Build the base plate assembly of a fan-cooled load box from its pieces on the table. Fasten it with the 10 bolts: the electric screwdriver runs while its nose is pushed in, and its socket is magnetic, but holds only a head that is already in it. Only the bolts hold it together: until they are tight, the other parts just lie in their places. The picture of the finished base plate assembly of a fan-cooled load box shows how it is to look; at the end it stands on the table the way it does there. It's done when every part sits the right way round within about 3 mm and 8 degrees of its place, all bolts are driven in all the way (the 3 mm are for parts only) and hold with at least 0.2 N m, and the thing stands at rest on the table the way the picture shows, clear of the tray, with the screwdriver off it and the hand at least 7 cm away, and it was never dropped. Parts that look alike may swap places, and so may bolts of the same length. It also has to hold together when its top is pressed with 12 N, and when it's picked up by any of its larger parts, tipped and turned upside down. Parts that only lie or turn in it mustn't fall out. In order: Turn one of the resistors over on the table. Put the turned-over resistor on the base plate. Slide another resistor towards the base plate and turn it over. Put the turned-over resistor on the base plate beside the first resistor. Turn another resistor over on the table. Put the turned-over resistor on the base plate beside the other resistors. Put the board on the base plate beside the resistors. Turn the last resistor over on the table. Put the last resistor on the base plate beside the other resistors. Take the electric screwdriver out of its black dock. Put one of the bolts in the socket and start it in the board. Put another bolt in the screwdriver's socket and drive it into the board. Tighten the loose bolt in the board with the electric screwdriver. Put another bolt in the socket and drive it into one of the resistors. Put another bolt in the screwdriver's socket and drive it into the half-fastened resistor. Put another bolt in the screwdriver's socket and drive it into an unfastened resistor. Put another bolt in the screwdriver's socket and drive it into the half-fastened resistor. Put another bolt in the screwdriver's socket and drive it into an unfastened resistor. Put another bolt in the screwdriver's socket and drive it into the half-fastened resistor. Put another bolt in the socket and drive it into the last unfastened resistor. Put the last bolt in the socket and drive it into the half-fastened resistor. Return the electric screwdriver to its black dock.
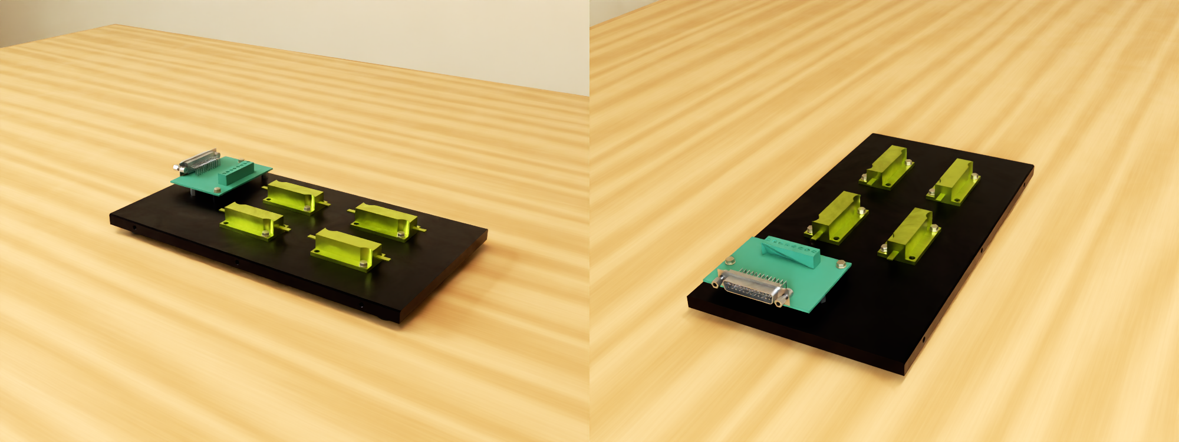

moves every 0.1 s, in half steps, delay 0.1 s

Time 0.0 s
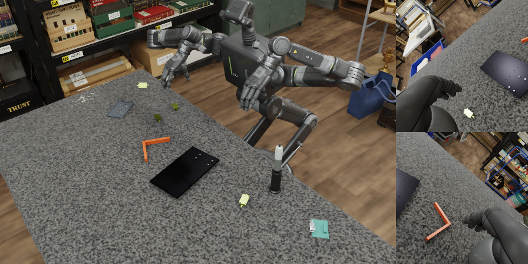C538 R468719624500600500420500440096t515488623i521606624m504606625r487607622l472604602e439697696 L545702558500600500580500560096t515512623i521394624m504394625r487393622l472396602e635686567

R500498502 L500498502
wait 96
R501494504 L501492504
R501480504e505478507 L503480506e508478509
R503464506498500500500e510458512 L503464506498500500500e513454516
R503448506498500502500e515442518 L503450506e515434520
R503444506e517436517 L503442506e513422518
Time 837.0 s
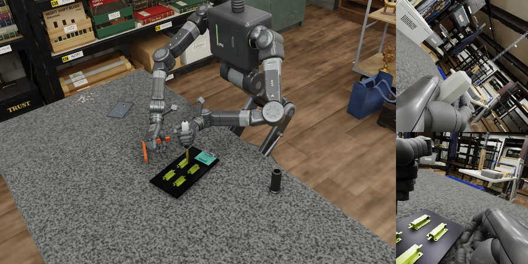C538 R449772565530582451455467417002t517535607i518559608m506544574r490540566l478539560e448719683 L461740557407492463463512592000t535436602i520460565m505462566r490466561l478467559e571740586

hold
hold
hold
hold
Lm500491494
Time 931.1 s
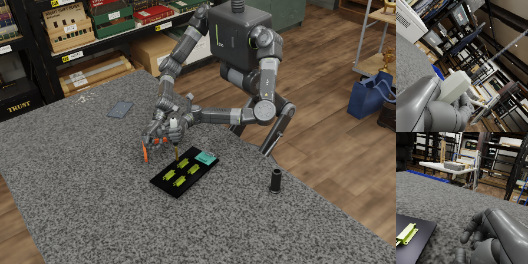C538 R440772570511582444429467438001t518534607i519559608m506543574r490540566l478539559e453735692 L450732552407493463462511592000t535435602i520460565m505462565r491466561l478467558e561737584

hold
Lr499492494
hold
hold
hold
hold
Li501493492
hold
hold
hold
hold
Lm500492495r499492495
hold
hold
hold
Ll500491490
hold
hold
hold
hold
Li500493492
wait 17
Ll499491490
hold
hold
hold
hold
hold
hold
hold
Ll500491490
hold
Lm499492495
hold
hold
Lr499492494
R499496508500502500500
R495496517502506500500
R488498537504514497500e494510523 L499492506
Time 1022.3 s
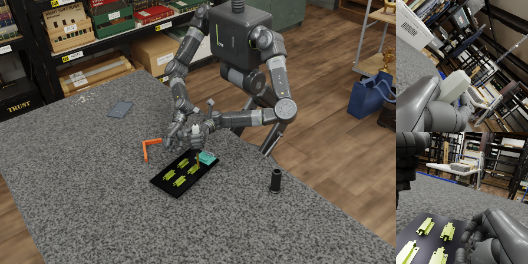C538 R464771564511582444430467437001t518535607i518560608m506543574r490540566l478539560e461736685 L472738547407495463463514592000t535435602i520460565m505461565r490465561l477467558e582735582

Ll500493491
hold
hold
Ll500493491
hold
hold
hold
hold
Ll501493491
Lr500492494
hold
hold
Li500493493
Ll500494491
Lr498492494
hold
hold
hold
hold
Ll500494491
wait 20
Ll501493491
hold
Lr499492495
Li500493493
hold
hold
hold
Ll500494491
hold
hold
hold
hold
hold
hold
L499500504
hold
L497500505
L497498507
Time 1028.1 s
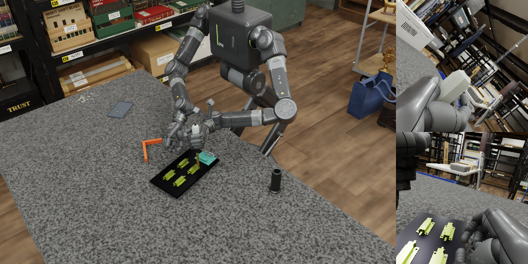C538 R464771564511582444430467437001t518535607i518560608m506543574r490540566l478539560e461736685 L472738547407495463463514592000t535435602i520460565m505461565r491465561l478467558e582735582

L497498509r499492494
hold
L499498506
hold
L502492500
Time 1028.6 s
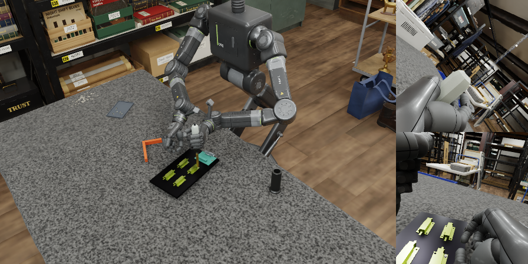C538 R463771564511582444430467437001t518535607i518560608m506543574r490540566l478539560e461736685 L472738548407495463463514592000t535435602i520460565m505461565r491465561l478467558e582735583

L504494497
hold
Lr498492494
Ll500493491
hold
hold
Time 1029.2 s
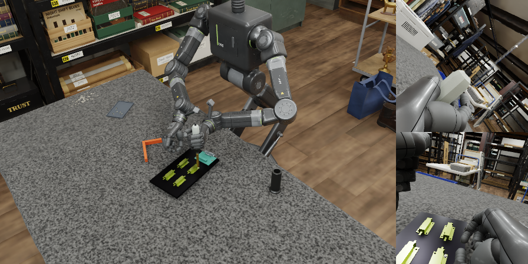C538 R463771564511582444430467437001t518535607i518560608m506543574r490540566l478539560e461736685 L472738547407494463463513592000t535435602i520460565m505461565r490465561l478467558e582735583

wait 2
Li501494493
Lr499492495
L500498502
L500502502
L500504502
L500504502498500500500
L500504502e498496498
L500508502r500492494
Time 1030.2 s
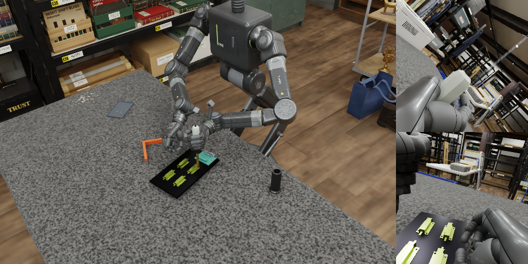C538 R464771564511582444430467437001t518535607i518560608m506543574r490540566l478539560e461736685 L472739547407494463462513592000t535435602i521460565m505462565r490465561l478467558e582735583

L498510502
L498510502
Li500493494
hold
L500506502r498492495
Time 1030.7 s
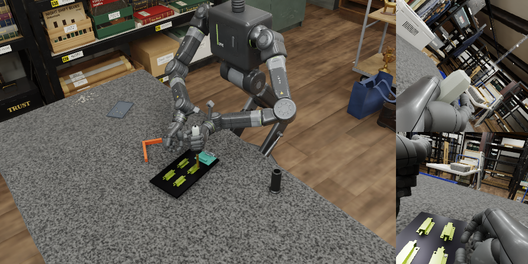C538 R464771564511582444430467437001t518535607i518560608m506543574r490540566l478539560e461736685 L472740547407495463462514592000t535435602i521460565m505462565r491465561l478467558e581735583

hold
hold
L502508502
hold
Li500494493l501493491
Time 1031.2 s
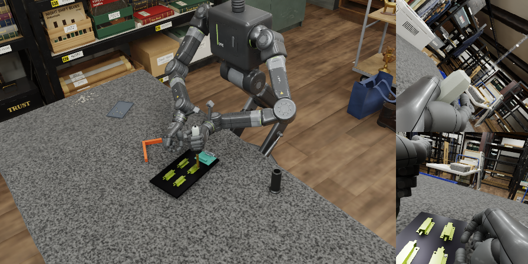C538 R464771564511582444430467437001t518535607i518560608m506543574r490540566l478539560e461736685 L472740547407495463462513592000t535435602i520460565m505461565r490465561l478467558e581735583

hold
hold
hold
Ll500493492
hold
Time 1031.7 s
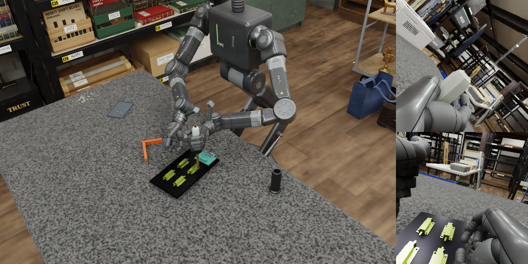C538 R464771564511582444430467437001t518535607i518560608m506543574r490540566l478539560e461736685 L472740547407495463462513592000t535435602i520460565m505461565r490465561l478467558e582735583

hold
L502508502
hold
hold
hold
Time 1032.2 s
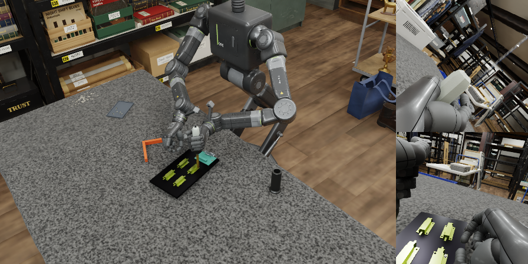C538 R464771564511582444430467437001t518535607i518560608m506543574r490540566l478539560e461736685 L472740547407495463462513592000t535435602i520460565m505461565r490465561l478467558e582735583

hold
hold
Ll500493491
L502508502
Li501494493r499492494
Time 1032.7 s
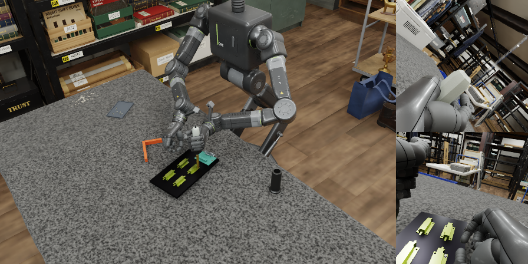C538 R464771564511582444430467437001t518535607i518560608m506543574r490540566l478539560e461736685 L472740547407495463462513592000t535435602i520460565m505461565r490465561l478467558e582735583

L500508500
hold
hold
L500506502l499493492
hold
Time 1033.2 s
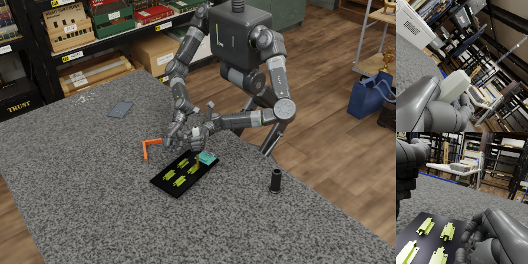C538 R464771564511582444430466437001t518535607i518560608m506543574r490540566l478539560e461736685 L472741547407495463462513592000t535435602i521460565m505461565r491465561l478467558e581735583

Li500494493
hold
hold
Ll500493491
hold
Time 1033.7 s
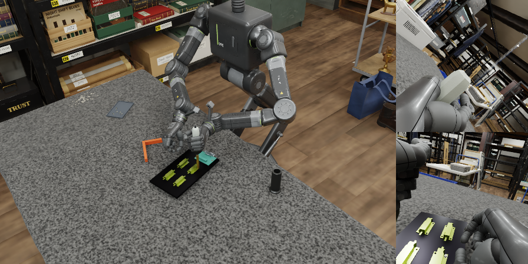C538 R464771564511582444430467437001t518535607i518560608m506543574r490540566l478539560e461736685 L472741547407495463462513592000t535435602i521460565m505461565r491465561l478467558e581735583

L500506502
hold
hold
hold
hold
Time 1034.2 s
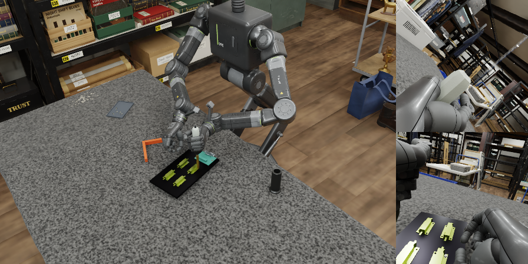C538 R464771564511582444430467437001t518535607i518560608m506543574r490540566l478539560e461736685 L472741547407495463462513592000t535435602i521460565m505461565r491465561l478467558e581735583

Lm500492494
hold
hold
Ll500493491
Li500494493
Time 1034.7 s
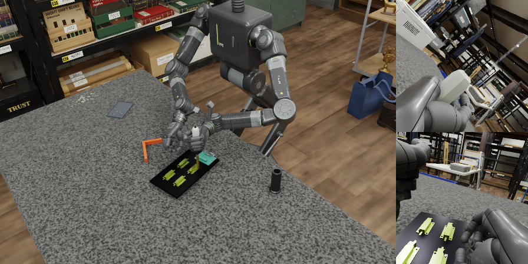C538 R464771564511582444430467437001t518535607i518560608m506543574r490540566l478539560e461736685 L472741547407495463462513592000t535435602i520460565m506461565r491465561l478467558e581735583

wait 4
Lm499492495
hold
hold
L500502500r498492494
L500498500
L502490502
L502480502
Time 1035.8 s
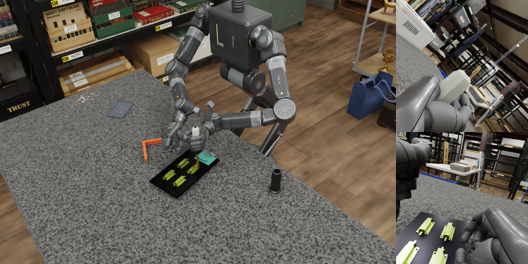C538 R464771564511582444430467437001t518535607i518560608m506543574r490540566l478539560e461736685 L472740547407495463462513592000t535435602i520460565m505462565r490465561l478467558e581735583

L500466502
L498456502
L499462506
L501472506r499492495
L501484504
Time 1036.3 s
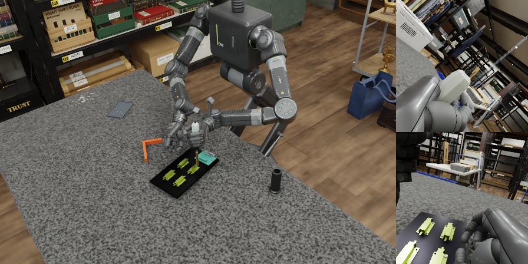C538 R464771564511582444430467437001t518535607i518560608m506543574r490540566l478539560e461736685 L472734547407494463462514592000t535435602i520460565m505462565r490465561l478467558e582734582

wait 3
Ll501493491
hold
hold
Lm500491495r500492494
hold
L500496502502500498500
hold
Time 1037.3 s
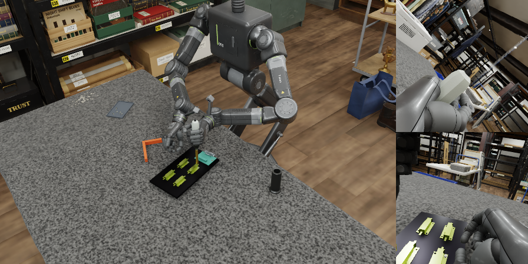C538 R464771564511582444430467437001t518535607i518560608m506543574r490540566l478539560e461736685 L472732547407493463462514592000t535435602i520460565m505461565r491465561l478467558e582733581

hold
Ll500493491
hold
Lr498492495
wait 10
Lr499492494
hold
Li501493494
hold
hold
hold
hold
hold
Ll499494491
hold
Li500493493
Ll500493491
hold
hold
hold
Ll501493491
hold
hold
hold
hold
hold
Ll500493491
hold
Lr500492495
hold
hold
hold
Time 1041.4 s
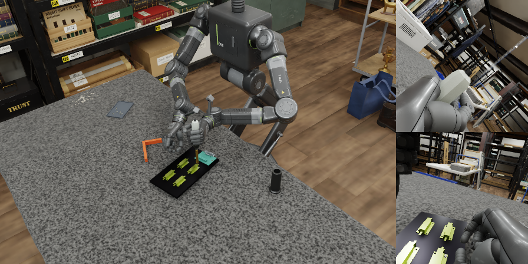C538 R464771564511582444430467437001t518535607i518560608m506543574r490540566l478539560e461736685 L472732547407494463463513592000t535435602i520460565m505461565r491465561l478467558e582733581

hold
Lr498492495
hold
hold
Lr499492494
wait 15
Li501494493l499494491
hold
hold
Ll500493491
hold
hold
Ll501493491
hold
hold
hold
Li500493494
Ll500493491
hold
hold
hold
hold
hold
hold
hold
hold
hold
hold
hold
Li500494493m499492495
hold
hold
hold
hold
Lm500492495r498492494
Ll499494491
hold
hold
hold
Lr499492495l501493491
hold
hold
hold
hold
hold
hold
hold
Li501493494
Lr500492494
hold
hold
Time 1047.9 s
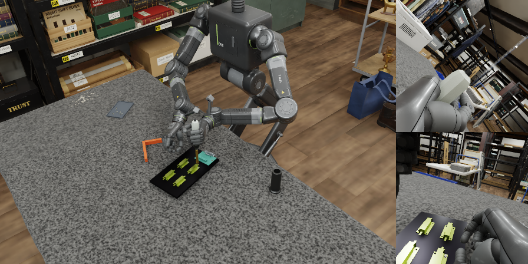C538 R463771564511582444430467437001t518535607i518560608m506543574r490540566l478539560e461736685 L472732547407494463463513592000t535435602i521460565m505461565r491465561l478467558e582733581

hold
hold
Lm500492495
hold
Li500494493r498492495
hold
hold
hold
Lr499492494
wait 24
Lr499492495
Li501493494
hold
Lm499491495
hold
hold
hold
hold
hold
hold
Lr499492494
hold
Li500493493m500492495
hold
hold
hold
hold
hold
hold
hold
hold
hold
hold
hold
hold
hold
Li500494493
hold
hold
hold
hold
hold
hold
hold
hold
hold
hold
hold
hold
hold
hold
Li501494493
hold
Ll500493492
hold
hold
hold
Li500493494
hold
Ll500493491
hold
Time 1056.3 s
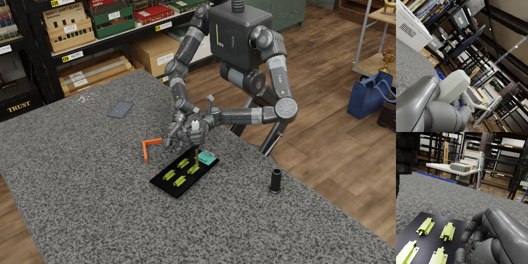C538 R464771564511582444430467437001t518535607i518560608m506543574r490540566l478539560e461736685 L472732547407494463463513592000t535435602i520459565m505461565r491465561l478467559e582733581

hold
hold
hold
hold
hold
Li501494493
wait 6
Lr498492495
Li500493493
hold
Ll500494490
hold
Lm500492494r499492494
hold
hold
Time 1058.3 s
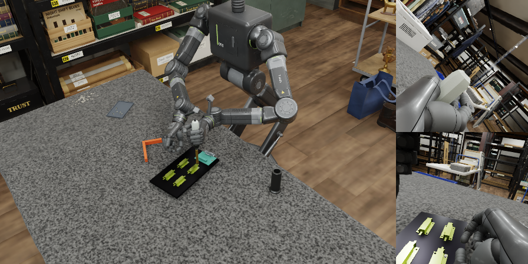C538 R464771564511582444430467437001t518535607i518560608m506543574r490540566l478539560e461736685 L472732547407494463463513592000t535435602i520460565m506462565r490465561l478467558e582733581

hold
hold
Ll501493491
Lm500491495
Lr499492495
hold
hold
hold
Lm499491495
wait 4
Li500493494r500492494
Ll500493492
hold
hold
R499496504500502500500 Lr499492495
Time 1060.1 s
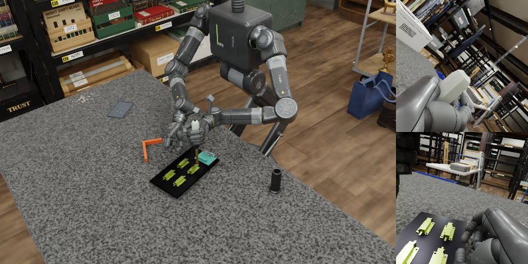C538 R463771564511582444430467437001t518535607i518560608m506543574r490540566l478539560e461736685 L472732547407494463463513592000t535435602i520460565m505461565r491465561l478467558e582733581

R494496511502504500500
R488496522504510499500e485494507
R473498543508518501500e466488516 Li501494493
R460498562511526502500e455482524 Lr498492494
R450498575514530502500
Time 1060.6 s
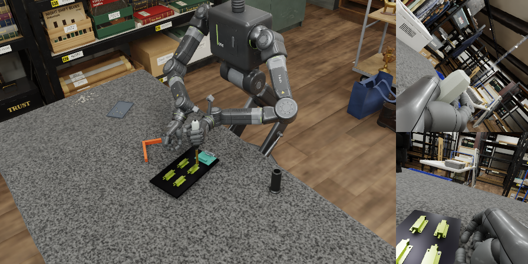C538 R461771568507584446426468441001t518535607i518560608m506543574r490540566l478539560e458735687 L472732547407494463463513592000t534435602i520459565m505461565r491465561l478467559e582733581

R445496580516534501500e471496531 L499494504
R443500583518536499500 L495488509502502500500
R441500581518536499500 L487476518505504503500
R441502583518538499500e482502525 L471460533511508506500
R441502585518538499500 L455452546518512509500l500494491e463502496
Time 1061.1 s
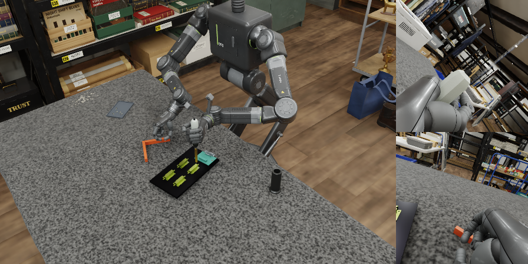C538 R446772588493590457411475461001t518535607i518560608m506543574r490540566l478539560e450735696 L471730549407493464464512592000t535435602i521460565m505461565r490465561l478467559e582733581

R442502587518538499500 L436454564523516514500
R439504585518536497500 L425466573525520518500
R439506583517536495500e486498523 L419482583527522518500m500492495e429524522
R441506583517538493500 L419494583529522517500r499492494
R441502581517538493500 L418502581527520518500
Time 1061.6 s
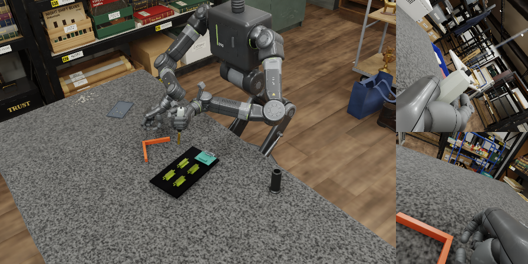C538 R430773609484596475403480488001t518535607i518560608m506543574r490540566l478539560e446735703 L454722564404486476477489597000t535435602i521460565m505461565r490465561l478467558e568737584

R438502579517536493500 L420504576527520518500e429522534
R438500579517536491500 L423504572525520516500
R443500581515536491500e483490519 L429506563523518514500
R441500581514536489500 L447506547518514509500
R436500580512536490500 L467504530511508504500
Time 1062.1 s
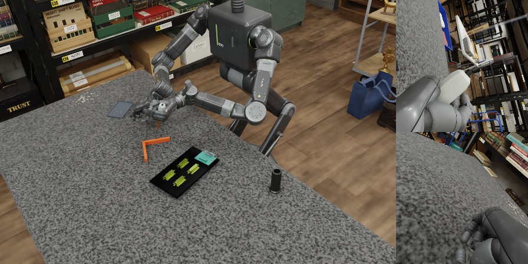C538 R415775630486599494402487518001t518535607i518560608m506543574r490540566l478539560e442734708 L434723583404475488497465594000t535435602i521460565m506461565r490465561l478467558e551743593

R436504580512536488500 L486500513504504501500
R439506581512538488500e485488519
R441504581512536488500
R439500581510536486500 Ll501493490
R439500583510536486500 L502498502
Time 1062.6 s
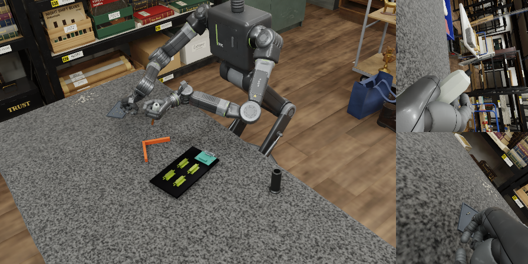C538 R399776650497600507412494547001t518535607i518560608m506543574r490540566l478539560e438732714 L429723587404473491502460592000t535435602i521460565m506461565r490465561l478467558e547744595

R439498583510536486500 L502498502
R442498579508534487500
R449500569506530489500e482474503
R462500553505522493500 Li500493494l500493491
R477498534503514495500
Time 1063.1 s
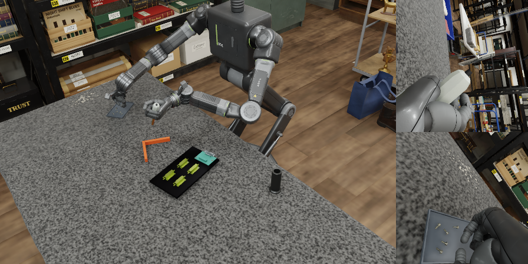C538 R384777671513598513429499571001t518535607i518560608m506543574r490540566l478539560e434727716 L429724587404473491502460592000t535435602i521460565m506461565r490465561l478467558e547744595

R492498515 Lr500492495
R499498506502502500500
hold
hold
hold
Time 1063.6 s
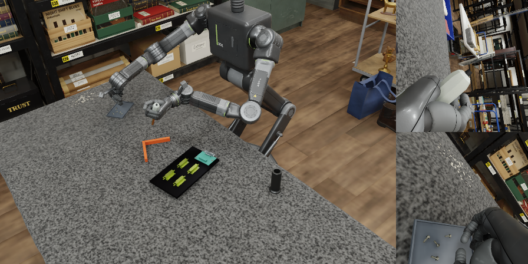C538 R381777675516598514434499575001t518535607i518560608m506543574r490540566l478539560e433725716 L429724587404473491502460592000t535435602i520460565m506461565r491465561l478467558e547744595

Lr498492494
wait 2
Lr499492495
hold
R502496500e490484502 Ll500493492
Re483470507
Re479464508 Li500494493
Re481462505
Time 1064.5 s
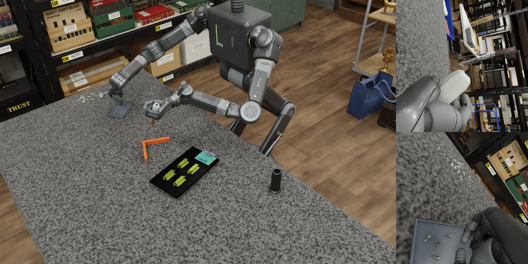C538 R381777675515598515434499575001t518535607i518560608m506543574r490540566l478539560e432723717 L429724587404473491502460592000t535435602i520459565m506461565r491465561l478467558e547744595

Re482462503
Re484460501
Re486460498
Re487460496
Re489460494
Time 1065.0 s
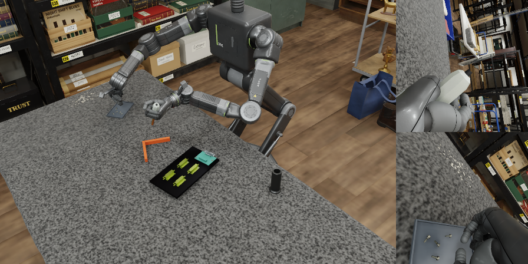C538 R381777675515598515434499575001t518535607i518560608m506543574r490540566l478539560e427713718 L429724587404473491502460592000t534435602i520460565m506461565r491465561l478467558e547744595

Re490460491
Re492460489 Li501494493
Re494464489 Ll500494491
hold
hold
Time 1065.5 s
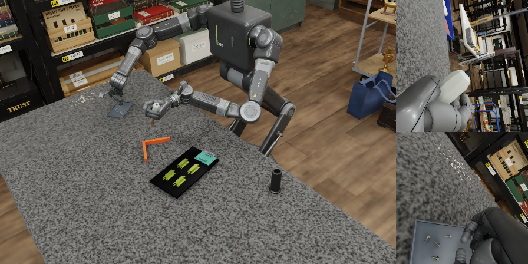C538 R381777675515598515434499575001t518535607i518560608m506543574r490540566l478539560e425703716 L429724587404473491502460592000t535435602i521460565m506461565r491465561l478467558e547744595

Lr499492494
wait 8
Li500493494
hold
Ll501493491
hold
hold
hold
hold
hold
Lm499492495l500494491
hold
Lr498492494
hold
hold
hold
hold
Lr499492494
Li501494493
Lm500492495
hold
hold
hold
Lr499492495
hold
hold
hold
Lm500492495
Li500493494
hold
Lr500492494
hold
hold
hold
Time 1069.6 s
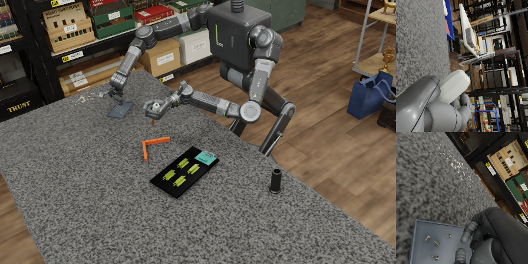C538 R381777675515598514434499575001t518535607i518560608m506543574r490540566l478539560e424702716 L429724587404473491502460592000t535435602i520460565m506461565r490465561l478467558e547744595

hold
hold
Lr498492495
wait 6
Lr499492494
hold
Li500494493
hold
hold
hold
hold
R500502500500502500500
R497510496500504500500
R490526489500510500500
R483538485500516500500
R484540487500514500500
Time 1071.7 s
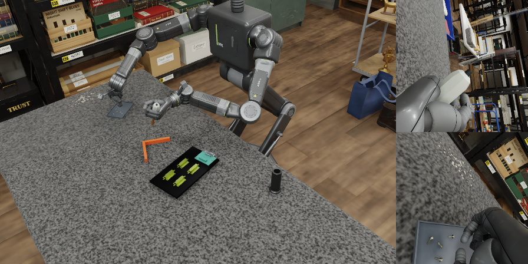C538 R380780674516598514437500577001t518535607i518560608m506543574r490540566l478539560e426704713 L429724587404473491502460592000t535435602i520460564m506461565r490465561l478467558e547744595

R491534493500508500500 Ll501493491
R498524498500504502500
R500514500 Li501493494
R500508500
R502508500
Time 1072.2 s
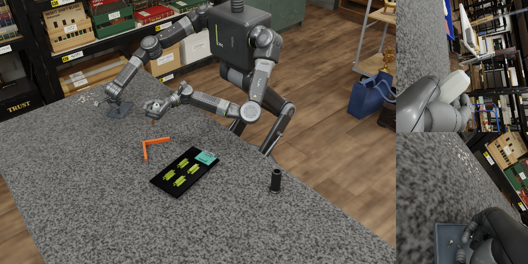C538 R377788672517598513443499582001t518535607i518560608m506543574r490540566l478539560e432711702 L429724587404473491502460592000t535435602i520460565m506461565r490465561l478467558e547744595

R504508499
R504510501
R504510501
Rt500504500i500496501 Ll500494491
hold
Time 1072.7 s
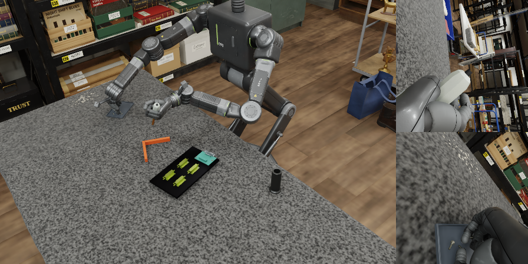C538 R377789672516598513443499582001t517535606i518559607m506543574r490540566l478539560e433712700 L430724587404473491502460592000t535435602i521459565m506461565r490465561l478467558e547744595

hold
Ri500496501
hold
Rt500502500i500496501 Li500494493r499492495
R508506497t500503500
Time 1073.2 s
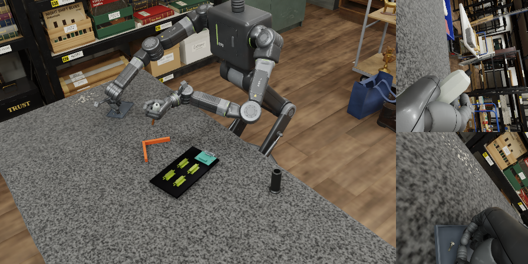C538 R376789672516598513443498582000t517539606i519555607m506543574r490540566l478539560e433712700 L429724587404473491502460592000t535435602i521459565m506461565r490465561l478467558e547744595

R510502496i500497501
R508496499t500499499i500500501
R506488501t501501498i501498499m500500499r500500499l501500499
R505482503t501504497i501496497m500500497r500500497l501500497 Lm499491495
R504478501t501506498i501494497
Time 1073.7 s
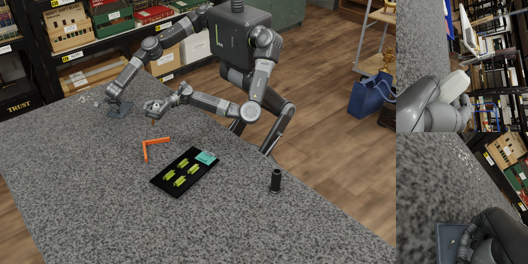C538 R377788672517598513442499582000t517540606i519554608m506543574r490540565l478539559e432711701 L429724587404473491502460592000t535435602i520460564m506461565r490465561l478467558e547744595

R504484501m500500497r500500497
Rm500500497r500500497l501501497
Rt501505497m500500497
Rm500500497r500500497
Rm500500497r500501497l500500498
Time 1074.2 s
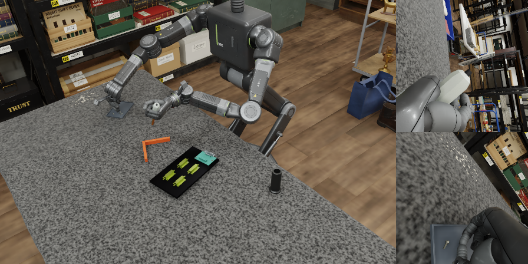C538 R377785672517598513443499582000t518541606i519553608m506543569r490540560l479540555e431709703 L429724587404473491502460592000t535435602i520460564m505461565r490465561l478467558e547744595

Rm500500497l500500498
Rm500500497r500501497l500500498 Lr499492494
Rl500501498
Rm500501498r499501498
hold
Rr499502499l500501499
Rm500501499 Lm500492495
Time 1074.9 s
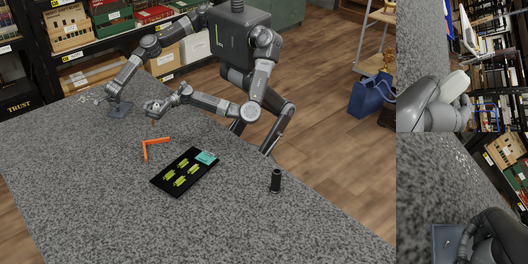C538 R377785672517598513443499582000t518541606i519553608m506544563r490542556l478541551e431709703 L429724587404473491502460592000t535435602i520460564m505461565r491465561l478467558e547744595

Rl500501500 Ll500493491
hold
Li501493494
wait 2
R505498507498504500500
R510498512500510500500
R518496525500522500500
R526496536500530500500
